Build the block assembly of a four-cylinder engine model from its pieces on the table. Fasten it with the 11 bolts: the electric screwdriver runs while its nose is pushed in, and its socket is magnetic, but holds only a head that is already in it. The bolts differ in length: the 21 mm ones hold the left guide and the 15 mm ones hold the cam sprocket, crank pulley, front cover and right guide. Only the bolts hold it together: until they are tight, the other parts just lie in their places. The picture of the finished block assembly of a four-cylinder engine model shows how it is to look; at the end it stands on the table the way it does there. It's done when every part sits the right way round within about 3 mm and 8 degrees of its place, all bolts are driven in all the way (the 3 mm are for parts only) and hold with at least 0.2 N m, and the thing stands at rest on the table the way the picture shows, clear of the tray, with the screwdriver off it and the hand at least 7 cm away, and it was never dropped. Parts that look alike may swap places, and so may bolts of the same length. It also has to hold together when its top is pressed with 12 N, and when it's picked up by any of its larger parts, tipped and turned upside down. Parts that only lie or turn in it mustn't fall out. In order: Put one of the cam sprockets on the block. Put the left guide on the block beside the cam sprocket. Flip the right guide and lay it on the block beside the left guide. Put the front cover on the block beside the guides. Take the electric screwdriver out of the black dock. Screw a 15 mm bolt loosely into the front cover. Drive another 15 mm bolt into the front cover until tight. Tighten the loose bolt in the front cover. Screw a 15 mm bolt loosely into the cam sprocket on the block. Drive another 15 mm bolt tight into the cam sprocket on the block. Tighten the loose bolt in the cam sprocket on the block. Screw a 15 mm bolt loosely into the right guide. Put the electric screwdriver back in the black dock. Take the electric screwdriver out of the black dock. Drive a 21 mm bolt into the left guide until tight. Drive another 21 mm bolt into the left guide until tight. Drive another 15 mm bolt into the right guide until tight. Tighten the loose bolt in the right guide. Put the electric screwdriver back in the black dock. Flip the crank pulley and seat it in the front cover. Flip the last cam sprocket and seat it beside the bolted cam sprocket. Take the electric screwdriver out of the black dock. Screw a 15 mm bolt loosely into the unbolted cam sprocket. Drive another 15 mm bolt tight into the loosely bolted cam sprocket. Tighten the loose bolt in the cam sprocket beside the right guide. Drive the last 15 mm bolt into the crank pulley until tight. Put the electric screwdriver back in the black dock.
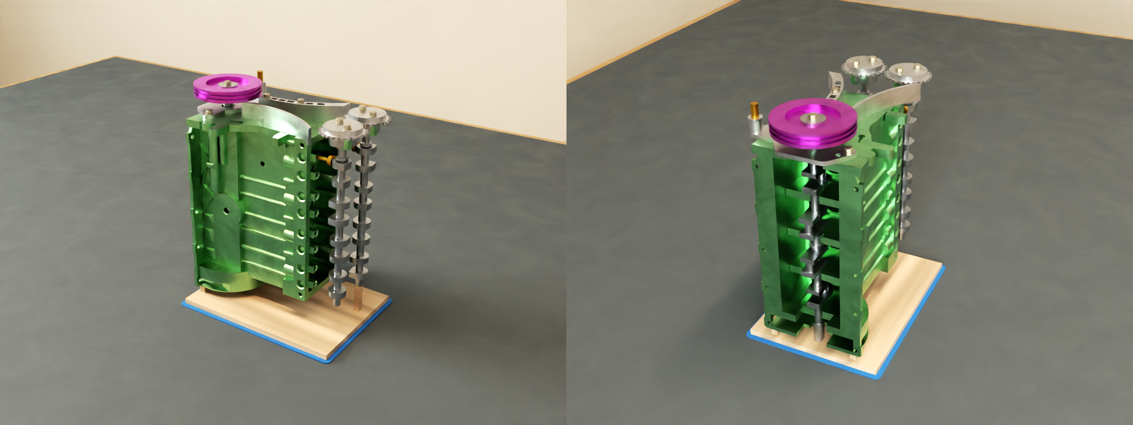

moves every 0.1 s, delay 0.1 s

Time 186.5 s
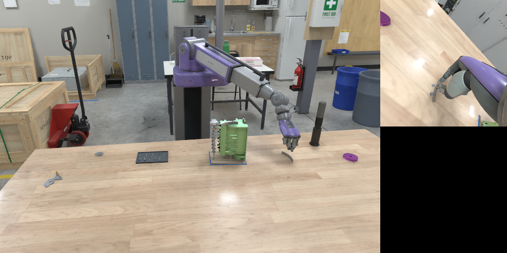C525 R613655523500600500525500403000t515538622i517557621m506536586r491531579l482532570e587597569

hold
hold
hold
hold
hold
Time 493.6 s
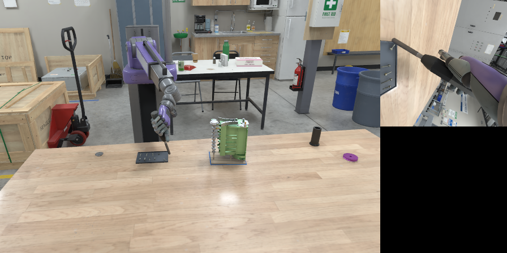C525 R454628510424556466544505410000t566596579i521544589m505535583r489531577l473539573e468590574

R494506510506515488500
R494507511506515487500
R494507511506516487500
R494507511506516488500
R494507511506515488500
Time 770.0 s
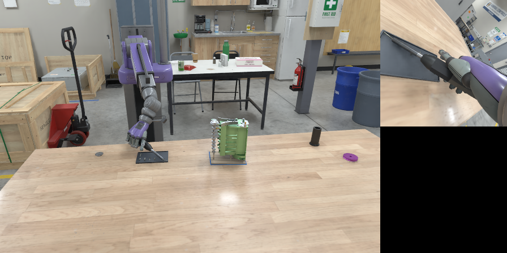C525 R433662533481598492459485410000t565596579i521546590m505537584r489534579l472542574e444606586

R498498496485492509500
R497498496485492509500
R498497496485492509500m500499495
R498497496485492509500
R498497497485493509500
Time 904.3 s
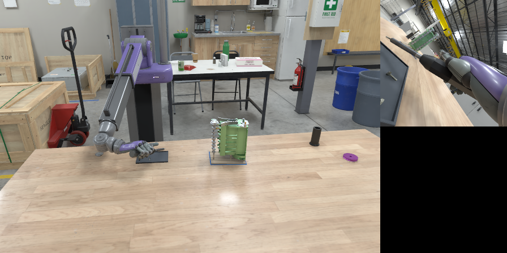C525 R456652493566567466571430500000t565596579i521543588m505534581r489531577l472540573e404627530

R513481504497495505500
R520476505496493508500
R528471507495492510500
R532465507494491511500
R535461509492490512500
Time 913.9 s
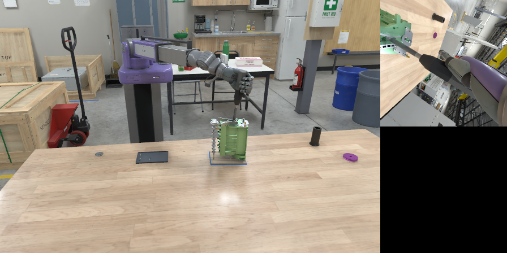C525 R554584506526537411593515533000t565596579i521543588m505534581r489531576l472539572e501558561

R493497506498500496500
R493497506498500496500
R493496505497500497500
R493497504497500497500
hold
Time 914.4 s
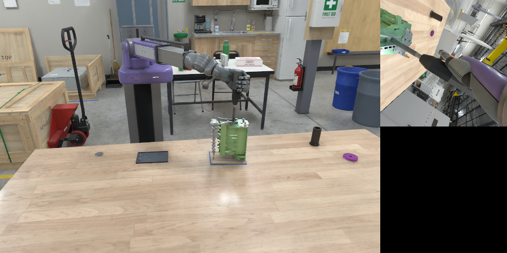C525 R552583508528531409594511533000t565596579i521543588m505534581r489531576l472539572e497561565

hold
R498499501
R498500501
R499500501
R499498501
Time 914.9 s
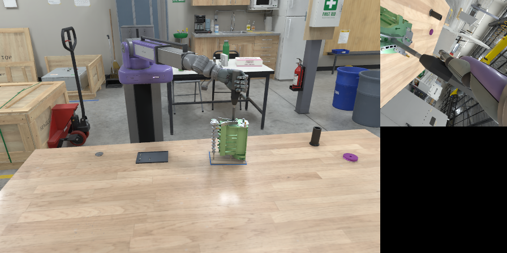C525 R551583508528530409594510532000t565596579i521543588m505534581r489530576l472539572e497561565

hold
hold
hold
hold
hold
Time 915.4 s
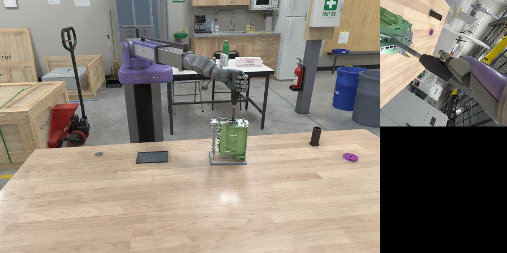C525 R551583508528530409594510532000t565596579i521543588m505534581r489530576l472539572e497561565

hold
hold
hold
hold
R499498501500500499500
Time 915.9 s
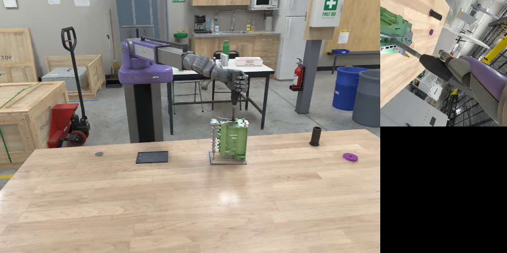C525 R551583508528530409594510532000t565596579i521543588m505534581r489530576l472539572e497561565

R499498502
hold
hold
hold
R498498501
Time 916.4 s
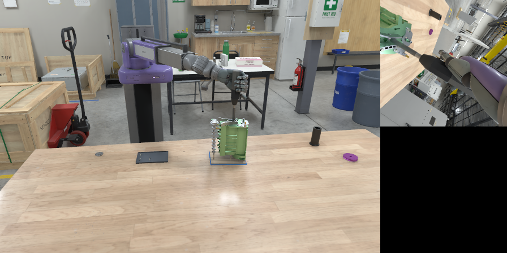C525 R551583508528529409594510532000t565596579i521543588m505534581r489530576l472539572e497562565

R497499501
hold
R498499500
R500499499
hold
R500498501
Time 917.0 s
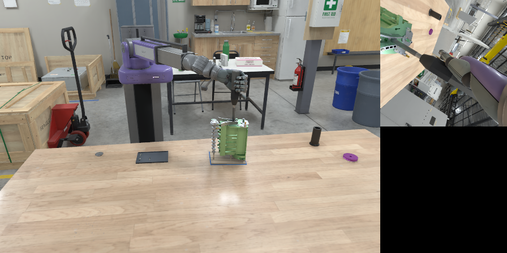C525 R551583508528529409594509532000t565596579i521543588m505534581r489530576l472539572e496562565

R500498502
R500498502
R499498503
hold
R498498502
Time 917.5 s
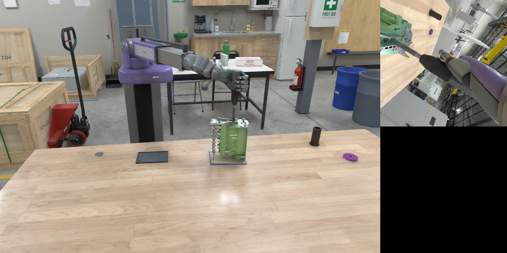C525 R551583508528529409594510532000t565596579i521543588m505534581r489530576l472539572e497562565

hold
R498499500
hold
hold
hold
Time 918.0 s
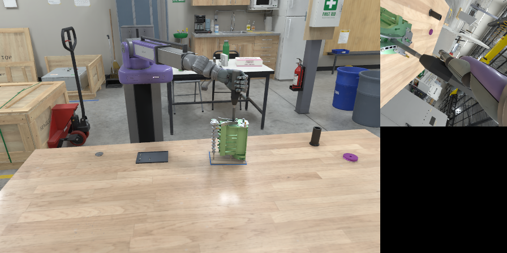C525 R551583508528529409594510532000t565596579i521543588m505534581r489530576l472539572e497562565

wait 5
R499499500
R499500500500501501500
R499501500
R499501501500500500500
R498501501
hold
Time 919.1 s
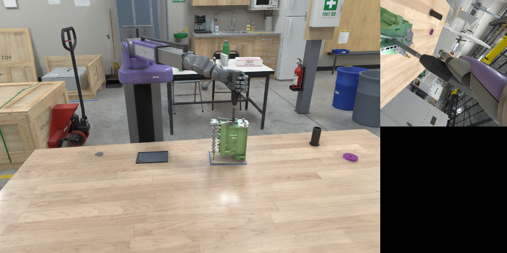C525 R551583508528530409594510532000t565596579i521543588m505534581r489530575l472539572e497562565

R499501500
hold
hold
hold
hold
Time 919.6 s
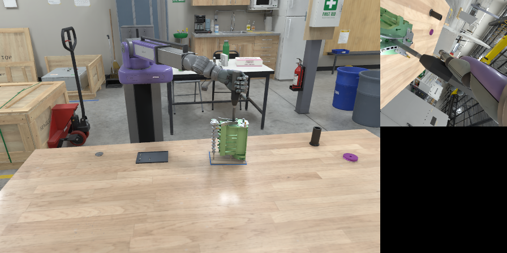C525 R551584508528530409594510532000t565596579i521543588m505534581r489530575l472539572e497562565

hold
R499501501
hold
hold
hold
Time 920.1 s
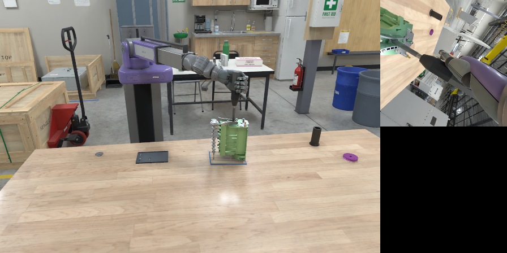C525 R551584508528530409594510532000t565596579i521543588m505534581r489530575l472539572e497562565

R498501501
hold
hold
R499501500m501499494
hold
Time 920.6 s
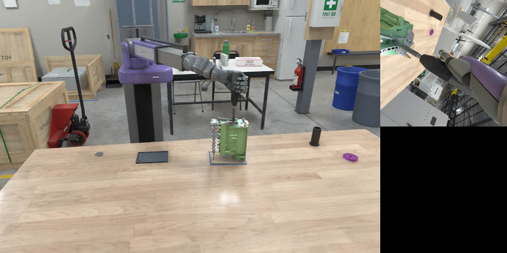C525 R551584508528530409594510532000t565596579i521543588m505534581r489530575l472539572e497563565

hold
R499501501
Rm500499494
hold
hold
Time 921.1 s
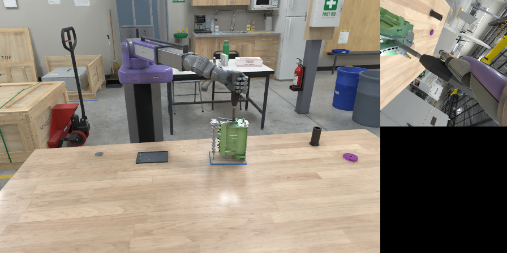C525 R551584508528530409594510532000t565596579i521543588m505533581r489530575l472539572e497563565

hold
hold
hold
hold
hold
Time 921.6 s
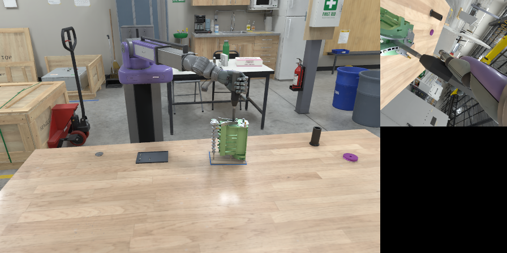C525 R551585508528530409594510532000t565596579i521543588m505533581r489530575l472539572e497563565

hold
hold
hold
hold
hold
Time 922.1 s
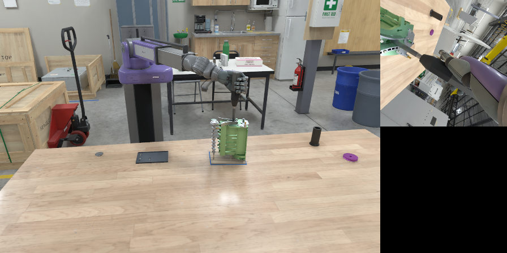C525 R551585508528530409594510532000t565596579i521543588m505533581r489530575l472539572e497563565

hold
R499501501
hold
hold
hold
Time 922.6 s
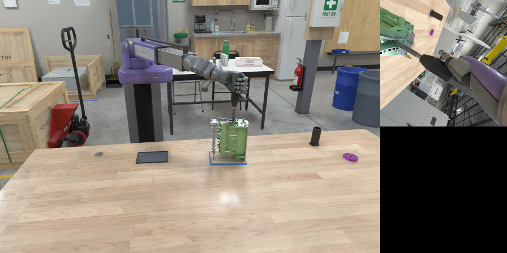C525 R551585508528530409594510532000t565596579i521543588m505533581r489530575l472539572e497563565

hold
hold
R499501501
hold
R499501501
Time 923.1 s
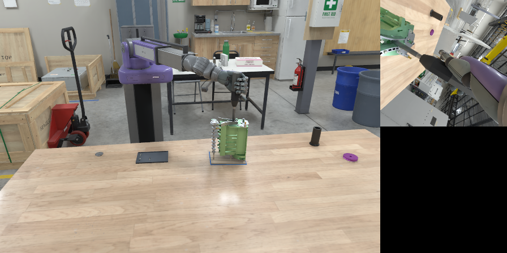C525 R551585508528530409594510532000t565596579i521543588m505533581r489530575l472539572e497563565

R499501501
R499502501
hold
R499501500
hold
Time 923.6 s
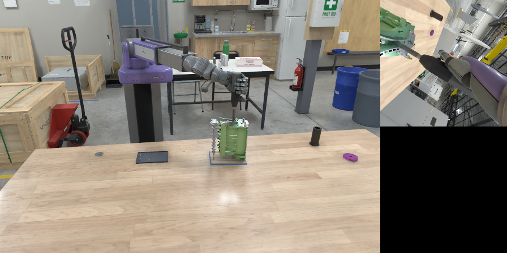C525 R551585508528530409594510533000t565596579i521543588m505534581r489531576l472539572e497564565

R499501500
hold
hold
hold
hold
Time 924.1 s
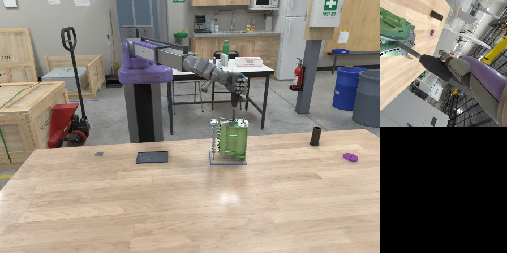C525 R551586508528530409594510532000t565596579i521543588m505533581r489530576l472539572e497564565

hold
hold
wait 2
R499498501
R499496501
R499495501
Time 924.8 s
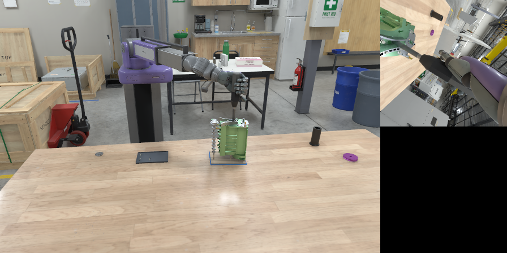C525 R551585508528530409594510532000t565596579i521543588m505533581r489530576l472539572e497563565

R499495501
R498494501
R498492500
R498490500
R498491501
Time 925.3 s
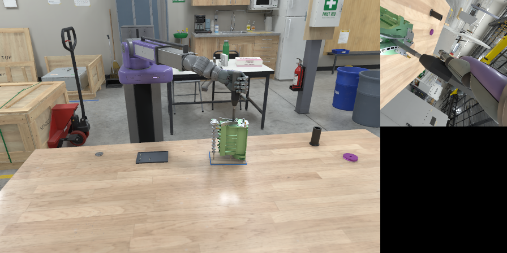C525 R551583508528529409594510532000t565596579i521543588m505533581r489530576l472539572e497561565

R498492501
R499492501
R499493501
hold
hold
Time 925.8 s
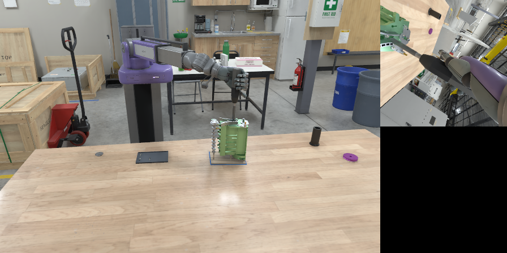C525 R551580508528529409594510532000t565596579i521543588m505533581r489530576l472539572e497559565

R498497501
hold
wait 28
R499496501
R499489501
R499483501501501501500
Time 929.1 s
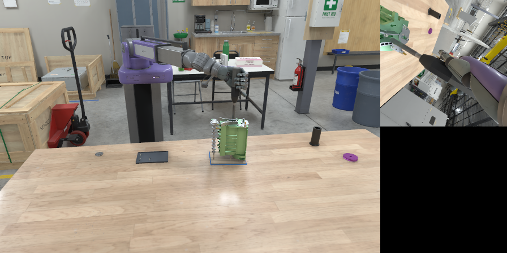C525 R551579508528529409594510532000t565596579i521543588m505533581r489530576l472539572e497558565

R498483501503503503500
R497488500505505506500
R496492500507507507500
R495495502508509507500
R494496503508511506500
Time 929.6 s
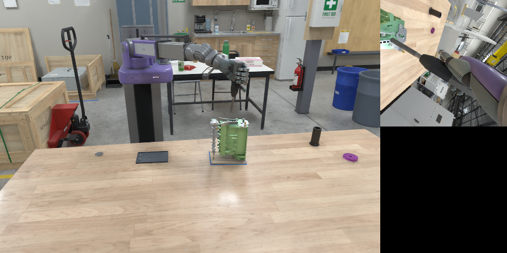C525 R549575508517539409596516525000t565596579i521543588m505533581r489530576l472539572e500549566

R493497504507512506500
R491498503506513505500
R490497503505514504500
R488496502504516503500
R487496501502517503500
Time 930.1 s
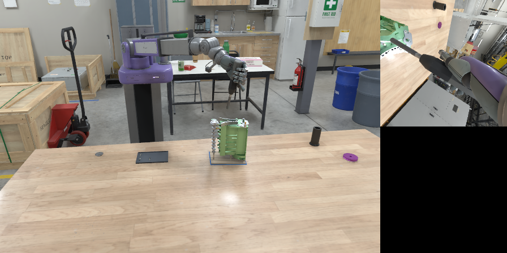C525 R545575509496547412597521507000t565596579i521543588m505533581r489530576l472539572e505545569

R486495500500517502500
R487494500498517501500
R488495499496517500500
R489496499494516499500
R491498500493515499500
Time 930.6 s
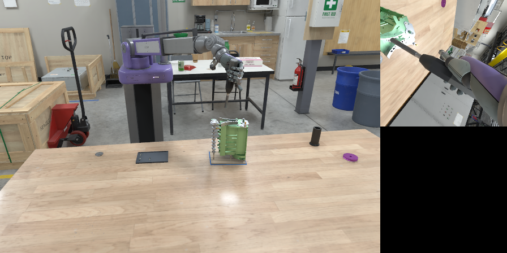C525 R537573508468544416594522475000t565596579i521543588m505533581r489530576l472539572e511545574

R493499501492514498500
R494502501491514498500
R495505502490513498500
R497509504491510498500
R499511505492507498500
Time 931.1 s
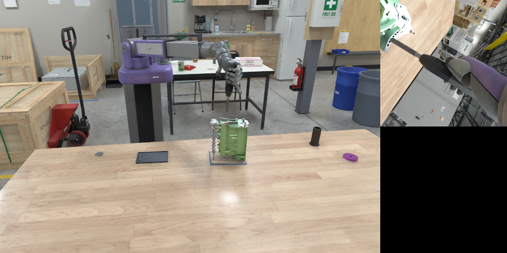C525 R534575508452533419588514454000t565596579i521543588m505533581r489530576l472539572e516551578

R499514503496504499500
R500513501
R499508501500501500500
hold
hold
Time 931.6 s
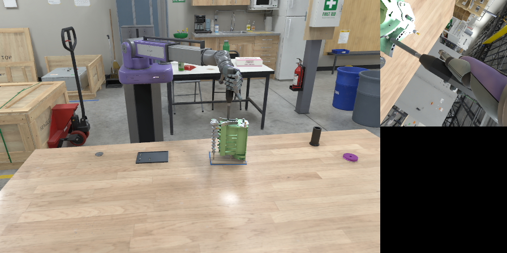C525 R534581508448529420585510448000t565596579i521543588m505533581r489530576l472539572e519560580

R499498501
hold
R499498501501500499500
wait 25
R498499502
R497501502
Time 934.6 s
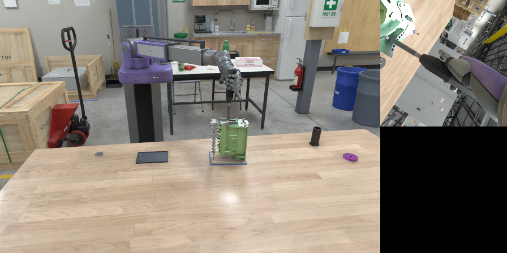C525 R534581508448530420585510448000t565596579i521543588m505533581r489530576l472539572e519559580

R497501502
R498501501
R498500501
R498500501
R498500502
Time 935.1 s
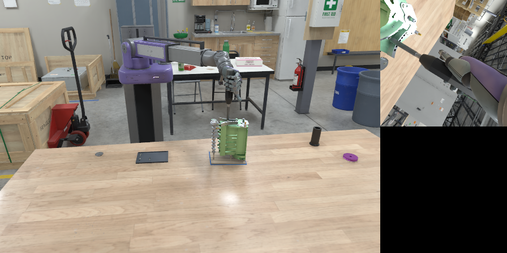C525 R534582509448530420585510448000t565596579i521543588m505533581r489530576l472539572e518561580

R499500502
R499500501
R499500501
R499500501
R499500501
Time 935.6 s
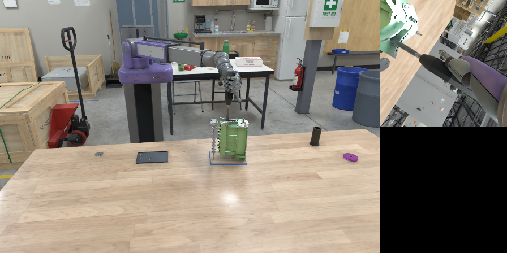C525 R534583509448530420585510448000t565596579i521543588m505533581r489530576l472539572e518561580

R499498501
hold
hold
hold
hold
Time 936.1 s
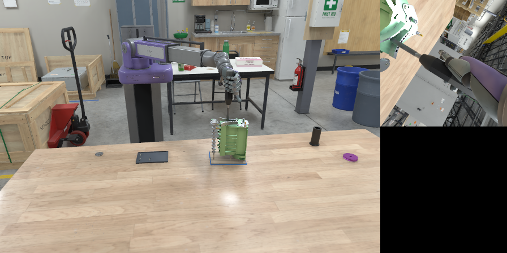C525 R534583509448530420585510448000t565596579i521543588m505533581r489530576l472539572e518561580

hold
hold
hold
hold
hold
